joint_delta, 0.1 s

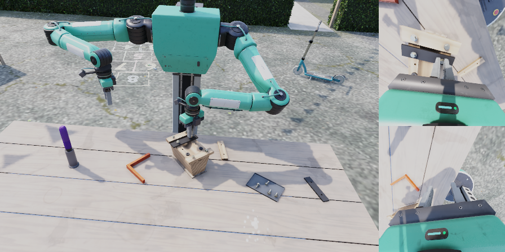R joints 70 82 -77 139 -97 87 117, 361 -344 1013, 0 1 -100, -87 -50 0, 46. L joints 59 29 -81 117 -118 95 128, 437 61 900, 0 -1 -100, -69 72 0, 9. Torso joints 704. Base. Camera 1412 95 1659, -81 -4 -59, -7 100 4

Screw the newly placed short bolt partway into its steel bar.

R500500500499501500500500 L528502467499511476278498
